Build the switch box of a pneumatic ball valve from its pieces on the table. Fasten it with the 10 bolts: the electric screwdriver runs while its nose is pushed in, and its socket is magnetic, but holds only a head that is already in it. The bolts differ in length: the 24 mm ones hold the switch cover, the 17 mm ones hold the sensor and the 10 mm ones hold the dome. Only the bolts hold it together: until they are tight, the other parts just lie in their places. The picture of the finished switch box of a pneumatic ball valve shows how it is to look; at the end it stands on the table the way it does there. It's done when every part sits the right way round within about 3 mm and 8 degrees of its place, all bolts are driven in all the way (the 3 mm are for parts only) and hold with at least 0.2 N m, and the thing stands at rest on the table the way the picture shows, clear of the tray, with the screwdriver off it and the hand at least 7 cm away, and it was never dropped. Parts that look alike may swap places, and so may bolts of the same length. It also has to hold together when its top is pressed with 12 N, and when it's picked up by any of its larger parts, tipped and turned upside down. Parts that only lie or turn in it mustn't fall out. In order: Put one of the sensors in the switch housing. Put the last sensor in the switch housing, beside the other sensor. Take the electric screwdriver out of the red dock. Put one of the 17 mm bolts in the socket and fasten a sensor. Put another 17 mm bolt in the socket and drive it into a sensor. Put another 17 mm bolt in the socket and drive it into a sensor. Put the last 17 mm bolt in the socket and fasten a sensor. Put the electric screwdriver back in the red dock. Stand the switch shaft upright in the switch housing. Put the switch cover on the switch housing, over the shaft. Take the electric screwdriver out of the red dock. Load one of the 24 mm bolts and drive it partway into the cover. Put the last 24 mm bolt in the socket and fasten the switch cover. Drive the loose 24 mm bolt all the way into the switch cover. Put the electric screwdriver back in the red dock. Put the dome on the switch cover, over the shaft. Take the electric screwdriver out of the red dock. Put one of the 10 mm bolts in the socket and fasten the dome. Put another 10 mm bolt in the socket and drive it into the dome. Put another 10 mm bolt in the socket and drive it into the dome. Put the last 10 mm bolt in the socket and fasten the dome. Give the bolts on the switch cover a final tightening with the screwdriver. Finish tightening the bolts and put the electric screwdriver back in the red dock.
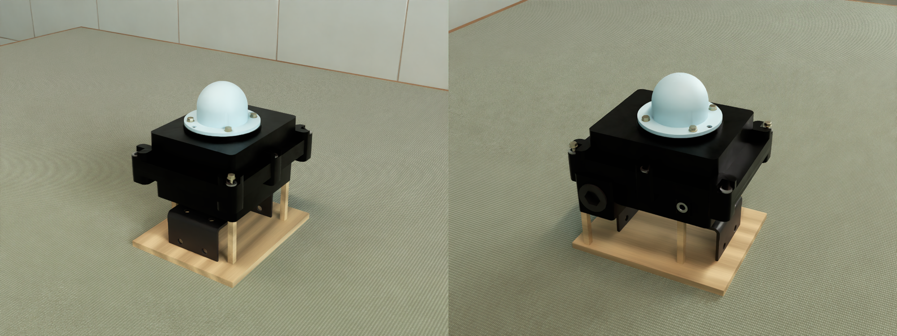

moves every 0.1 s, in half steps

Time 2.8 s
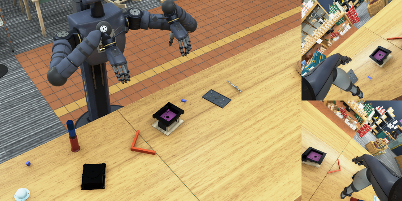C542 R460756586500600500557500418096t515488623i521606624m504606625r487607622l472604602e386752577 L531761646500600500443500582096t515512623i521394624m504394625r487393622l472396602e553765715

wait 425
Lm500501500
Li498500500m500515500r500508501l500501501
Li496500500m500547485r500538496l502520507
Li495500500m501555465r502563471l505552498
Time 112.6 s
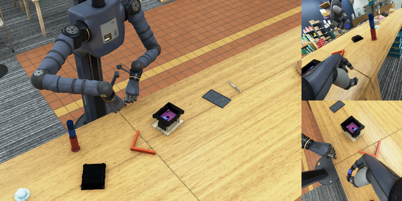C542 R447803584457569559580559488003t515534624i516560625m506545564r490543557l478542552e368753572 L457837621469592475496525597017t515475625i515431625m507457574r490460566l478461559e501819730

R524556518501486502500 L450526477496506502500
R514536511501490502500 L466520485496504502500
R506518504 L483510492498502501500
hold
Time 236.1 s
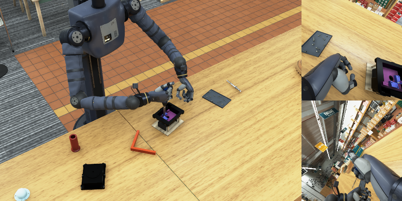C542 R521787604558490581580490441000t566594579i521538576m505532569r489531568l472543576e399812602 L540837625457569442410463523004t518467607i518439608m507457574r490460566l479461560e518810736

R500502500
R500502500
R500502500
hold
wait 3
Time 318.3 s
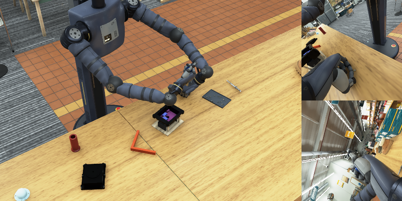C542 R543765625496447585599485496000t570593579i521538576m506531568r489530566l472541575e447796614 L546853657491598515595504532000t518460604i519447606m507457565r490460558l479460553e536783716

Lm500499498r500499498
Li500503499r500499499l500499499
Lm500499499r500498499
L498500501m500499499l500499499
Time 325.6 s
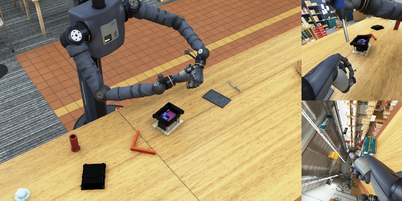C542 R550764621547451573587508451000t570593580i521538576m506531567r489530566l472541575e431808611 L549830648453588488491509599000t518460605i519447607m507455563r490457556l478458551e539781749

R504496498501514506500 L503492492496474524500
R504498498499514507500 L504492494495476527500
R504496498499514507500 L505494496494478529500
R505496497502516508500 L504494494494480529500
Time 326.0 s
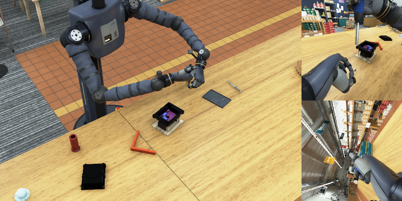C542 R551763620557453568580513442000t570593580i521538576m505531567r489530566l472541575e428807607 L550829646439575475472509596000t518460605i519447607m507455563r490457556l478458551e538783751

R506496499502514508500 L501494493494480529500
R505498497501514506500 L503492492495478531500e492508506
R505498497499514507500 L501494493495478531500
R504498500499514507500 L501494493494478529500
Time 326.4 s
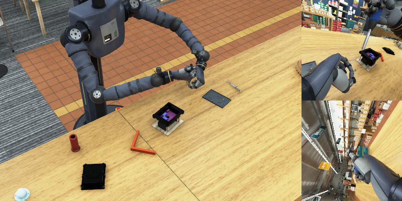C542 R553763619566456561573517433000t570593580i521538576m505531567r489530566l472541575e427800599 L550827644429559461455504589000t518460605i519447607m507455563r490457556l478458551e536786752

R504500498501514506500 L500494491494478529500
R504500500502514508500 L500494491494478529500
R505500502500512509500 L499494489494478529500
R507500501499512507500 L497494488494478529500
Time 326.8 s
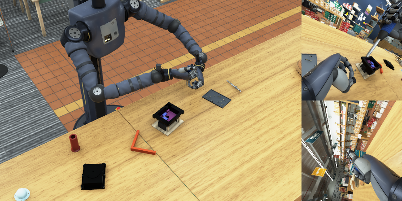C542 R554764619574459553565521427000t570593580i521538576m505531567r489530566l472541575e428792592 L550825641425540447441496580000t518460605i519447607m507455563r490457556l478458551e533789754

R507502501501510506500 L497492488494478529500
R505502502501510506500 L498492490494478529500
R504504503500508504500 L496492491494478529500
R502506504499504503500 L495492489494478529500
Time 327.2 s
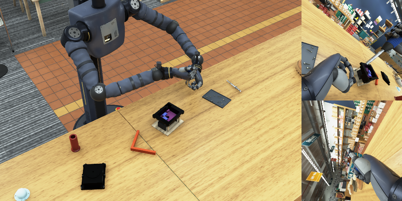C542 R556765619579461548559523423000t570593580i521538576m505531567r489530566l472541575e430789591 L549822638429521433430485570000t518460605i519447607m507455563r490457556l478458551e531793756

R500510504499502503500 L494492487495480527500
R500510504 L490490487495484522500
R500506504501502502500 L485488483496490515500
L484486476
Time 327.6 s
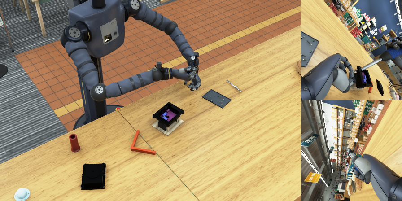C542 R556767620580462547558524422000t570593580i521538576m505531567r489530566l472541575e430790592 L547820634434509426426477563000t518460605i519447607m507455563r490457556l478458551e529795757

L486488480
R500498500
hold
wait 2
L500498500
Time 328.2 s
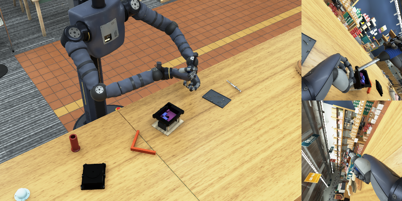C542 R556767620580462547558524422000t570593580i521538576m505531567r489530566l472541575e430790592 L546818632434509426426477563000t518460605i519447607m507455563r490457556l478458551e529795756

hold
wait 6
Lt501495498
hold
Li500504498
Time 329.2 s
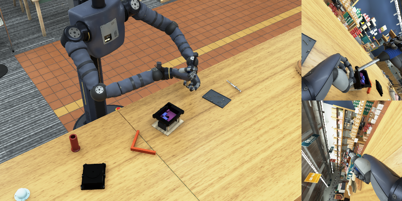C542 R556767620580462547558524422000t570593580i521538576m505531567r489530566l472541575e430790592 L546818632434509426426477563000t518459605i519447607m507455563r490457556l478458551e529794756

hold
hold
hold
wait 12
L498498501503498496500
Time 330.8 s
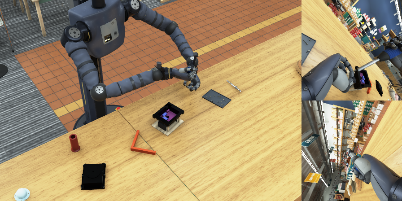C542 R556767620580462547558524422000t570593580i521538576m505531567r489530566l472541575e430790592 L546818632434509426426477563000t518459606i519447607m507455563r490457556l478458551e529794756

L498496501504496494500
L498494501507496492500
L496496502509496491500
L496496502507496492500
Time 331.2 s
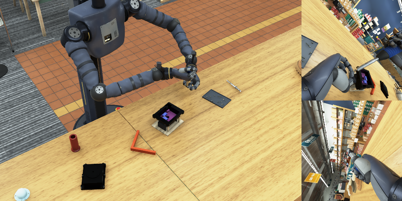C542 R556767620580462547558524422000t570593580i521538576m505531567r489530566l472541575e430790592 L546818632437517424423478559000t518459606i519447607m507455563r490457556l478458551e532790757

L498496501506496493500
hold
hold
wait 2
Li501504498
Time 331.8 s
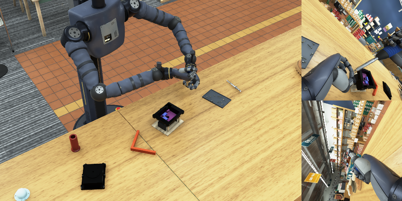C542 R556767620580462547558524422000t570593580i521538576m505531567r489530566l472541575e430790592 L546818632438520424421479558000t518459606i519447607m507455563r490457556l478458551e534787758

hold
hold
hold
hold
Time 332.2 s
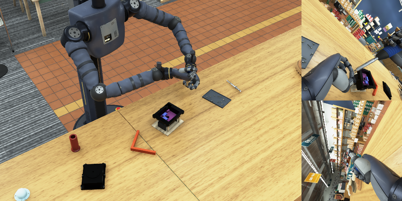C542 R556767620580462547558524422000t570593580i521538576m505531567r489530566l472541575e430790592 L546818632438520424421479558000t518459606i519447607m507455563r490457556l478458551e534787758

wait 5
Lt500496497
hold
L500496500
L500492500
hold
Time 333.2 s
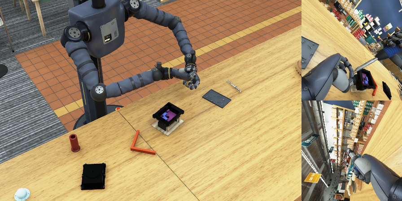C542 R556767620580462547558524422000t570593580i521538576m505531567r489530566l472541575e430790592 L546817632438520424421479558000t518459606i519447607m507455563r490457556l478458551e534786758

hold
Lt501495497
hold
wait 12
L497498499
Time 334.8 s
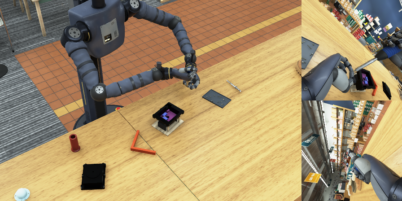C542 R556767620580462547558524422000t570593580i521538576m505531567r489530566l472541575e430790592 L546817632438520424421479558000t518459606i519447607m507455563r490457556l478458551e534786758

hold
hold
hold
hold
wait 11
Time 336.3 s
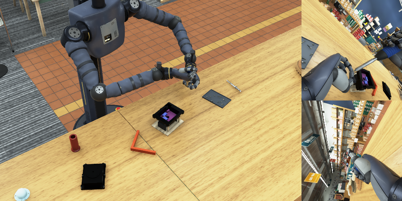C542 R556767620580462547558524422000t570593580i521538576m505531567r489530566l472541575e430790592 L546817632438520424421479558000t518459606i519447607m507455563r490457556l478458551e534786758

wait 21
L499498498
L498498496i500503499
L498498496501506502500
L499498498501514506500
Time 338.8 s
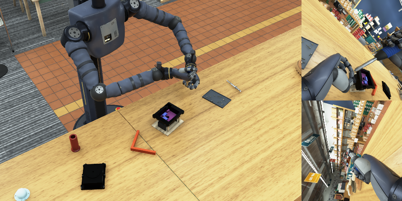C542 R556767620580462547558524422000t570593580i521538576m505531567r489530566l472541575e430790592 L546817632437520425423478559000t518459606i519447607m507455563r490457556l478458551e534786757

L499498498501518511500
L500500500501520511500
L500498500502520508500
L500498500502518508500
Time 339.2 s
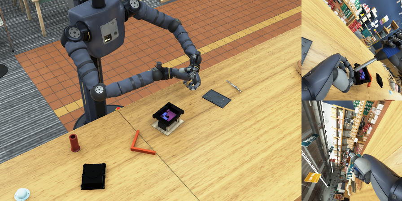C542 R556767620580462547558524422000t570593580i521538576m505531567r489530566l472541575e430790592 L545816632426515435434472570000t518459606i519447607m507455563r490457556l478458551e534788753

L500500500500518509500
L500502500501520511500
L500502500501514506500
L500500500501506502500
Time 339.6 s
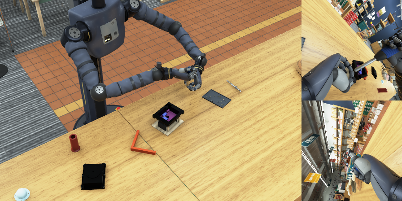C542 R556767620580462547557524422000t570593580i521538576m505531567r489530566l472541575e430790592 L545816632417510445445468577000t519459606i519447607m507455563r490457556l478458551e535789747

hold
hold
hold
Rm500502494
L498502501t500496497
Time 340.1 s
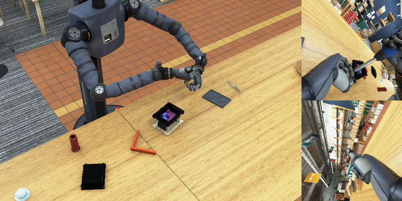C542 R556767620580462547558524422000t570593580i521538576m505531567r489530566l472541575e430790592 L545816632417510446446468578000t519459606i519447607m507455563r490457556l478458551e535789747

L498506501
L499508503
L501508502i501502499
Lm500500501
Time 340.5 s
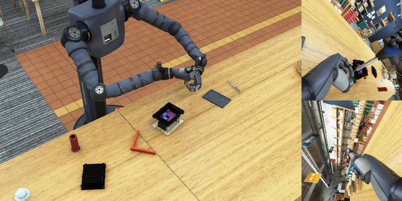C542 R556767620580462547558524422000t570593580i521538576m505531567r489530566l472541575e430790592 L545818632417510446445468577000t519460606i519447607m507455563r490457556l478458551e534790746

Li500502499l500500501
hold
hold
Lr500500501
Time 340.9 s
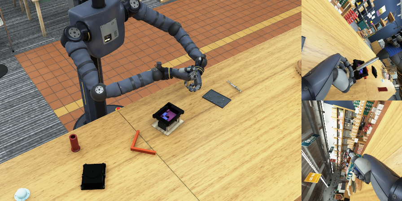C542 R556767620580462547558524422000t570593580i521538576m505531567r489530566l472541575e430790592 L545818632417510446445468577000t518459605i519447607m507455563r490457556l478458552e534790746

hold
Lm500500501
Ll501500500
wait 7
Li500501500
hold
hold
hold
hold
hold
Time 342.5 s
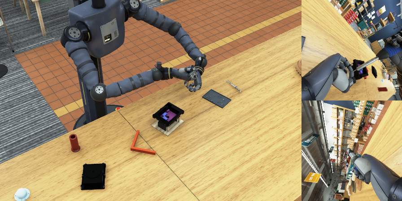C542 R556767620580462547558523422000t570593580i521538576m505531567r489530566l472541575e430790592 L545818632417510446445468577000t518459605i519447607m507455564r490457557l479458552e534790746

hold
hold
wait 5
L498500501t500497498
Lt500499499
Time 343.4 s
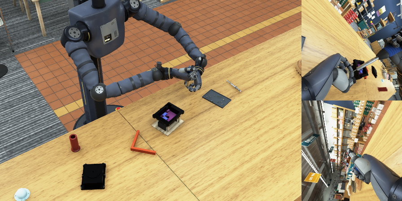C542 R556767620580462547558524422000t570593580i521538576m505531567r489530566l472541575e430790592 L545818632417510446445468577000t518459605i519447607m507455564r490457557l479458552e534790746

Lt500501500i500499500
Lt500502500i500498500
Lt500504500i499496500
Lt500505500i499495500
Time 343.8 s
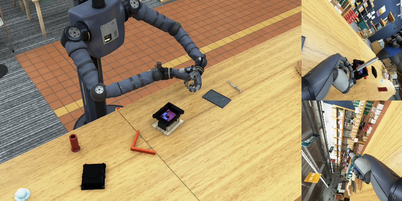C542 R556767620580462547558524422000t570593580i521538576m505531567r489530566l472541575e430790592 L545818632417510446445468577000t518462605i519444607m507455564r490457557l479458552e534790746

Li499495500m500500502r500500503l500500502
R500498500500500500500 Lt500503501m500501507r500500504l501502505
L503500501i500498501m500502508r500501504l500501504
L514502511m500502505r499500503
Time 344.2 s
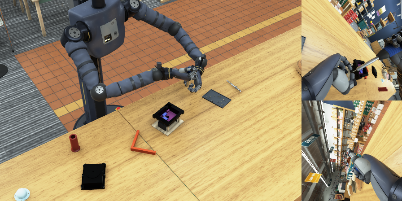C542 R556767620579461547558524422000t570593580i521538576m505531567r489530566l472541575e430790592 L546818633417510446445468578002t518466606i518440608m507457571r490458561l479460556e534790746

R497496499 L527504520t500501500m500500503l500501503
R494484496496498500500 L533510522504498498500m499499502r500500502
R484472490491496500500 L527516516507498492500r500500502l501501503
R461472474487492500500 L512522501515496484500
